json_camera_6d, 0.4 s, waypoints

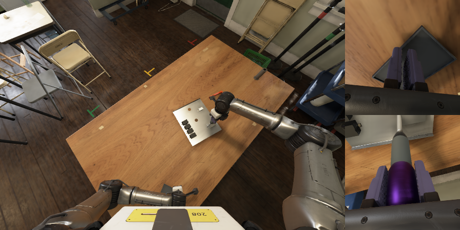R 277 24 721, 9 54 84, 88 -43 18, 36. L 37 478 709, 5 36 93, 11 93 -36, 7. Base. Head 0 69. Camera 883, 0 -36 -93
{"right": {"position": [0.277, 0.024, 0.721], "rotation": [-0.462, -0.722, 0.516, 0.882, -0.434, 0.183], "gripper": 0.036}, "left": {"position": [0.037, 0.478, 0.709], "rotation": [0.992, -0.126, -0.009, 0.115, 0.926, -0.360], "gripper": 0.007}, "base": [0.000, 0.000, 0.000], "head": [0.002, 1.200]}

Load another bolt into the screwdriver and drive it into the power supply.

{"right": {"position": [0.279, 0.025, 0.719], "rotation": [-0.462, -0.717, 0.522, 0.881, -0.440, 0.175], "gripper": 0.000}, "left": {"position": [0.037, 0.479, 0.709], "rotation": [0.992, -0.126, -0.009, 0.115, 0.926, -0.361], "gripper": 0.009}, "base": [0.000, 0.000, 0.000], "head": [0.003, 1.200]}
